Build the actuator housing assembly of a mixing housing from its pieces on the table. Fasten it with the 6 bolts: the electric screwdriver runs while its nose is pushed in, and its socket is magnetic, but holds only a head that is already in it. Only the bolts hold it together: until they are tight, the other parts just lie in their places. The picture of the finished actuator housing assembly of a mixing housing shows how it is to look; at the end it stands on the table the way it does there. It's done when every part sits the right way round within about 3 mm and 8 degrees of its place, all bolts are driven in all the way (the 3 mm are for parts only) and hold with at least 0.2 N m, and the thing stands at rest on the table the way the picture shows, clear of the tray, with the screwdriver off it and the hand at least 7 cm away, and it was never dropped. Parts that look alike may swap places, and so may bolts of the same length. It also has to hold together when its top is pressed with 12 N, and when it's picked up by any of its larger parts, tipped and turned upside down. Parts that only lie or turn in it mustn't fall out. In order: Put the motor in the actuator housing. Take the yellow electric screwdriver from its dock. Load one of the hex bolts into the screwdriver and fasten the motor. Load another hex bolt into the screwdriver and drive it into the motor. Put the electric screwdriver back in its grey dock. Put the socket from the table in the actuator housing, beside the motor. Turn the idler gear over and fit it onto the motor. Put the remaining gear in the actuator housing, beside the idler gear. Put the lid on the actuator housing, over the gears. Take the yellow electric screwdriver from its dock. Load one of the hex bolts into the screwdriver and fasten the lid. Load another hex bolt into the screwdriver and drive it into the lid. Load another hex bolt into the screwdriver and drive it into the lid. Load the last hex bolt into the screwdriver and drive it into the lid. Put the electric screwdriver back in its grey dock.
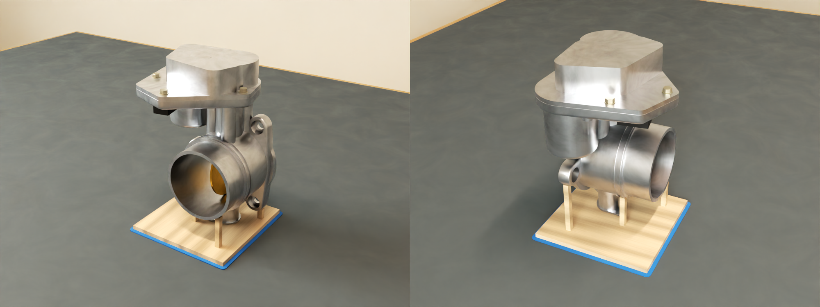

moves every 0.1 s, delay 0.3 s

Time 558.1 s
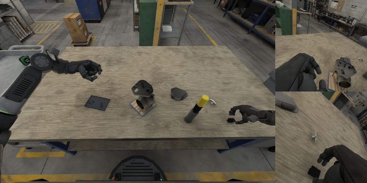C551 R640645323501600500501500600038t515521625i524573625m506573625r490540566l479539559e620591225 L450591353572564474466500406006t518468606i518437607m506457574r490460566l479461560e380585274 E500550

R499506499
hold
hold
hold
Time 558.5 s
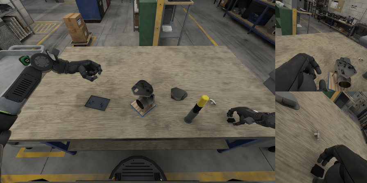C551 R640650323500600500501500600038t515521625i524573625m506573625r490540566l479539559e619593226 L450591353572564474466500406006t518468606i518437607m506457574r490460566l479461560e380585274 E500550

Rt500505500i500497500m500496500
Rt500506500i500496500m500495500
Rt500506500i500496500m500495500
Rt500505500i500496500m500495500
Rt500505500i500496500m500495500
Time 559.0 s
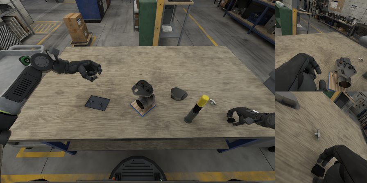C551 R640650323501600500501500600033t515523625i524571625m506571625r490540566l479539559e619594226 L450591353572564474466500406006t518468606i518437607m506457574r490460566l479461560e380585274 E500550

Rt500505500i500496500m500495500
Rt500505500i500496500m500495500
Rt500500499i500496500m500500499
Rt500505499i499499500m500498499
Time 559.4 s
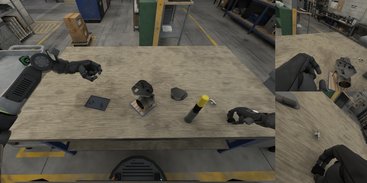C551 R640650323501600500501500600021t515529625i524566625m506565626r490540566l479539559e619594226 L450591353572564474466500406006t518468606i518437607m506457574r490460566l479461560e380585274 E500550

Rt501511497i499498499m500495498r500500498l500500499
Rt501516495i499496498m500493497r500500497l500500497
Rt501515495i499494498m500492497r500500497l501500497
Ri499493498r500500497
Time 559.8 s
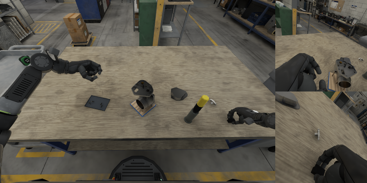C551 R640650323501600500501500600019t515530625i524564626m506564625r490540566l479539559e619594226 L450591353572564474466500406006t518468606i518437607m506457574r490460566l479461560e380585274 E500550

Rr500500497l501501498
Rr500500497l500500498
Rr500500497l500500498
Rr500500497l500500498
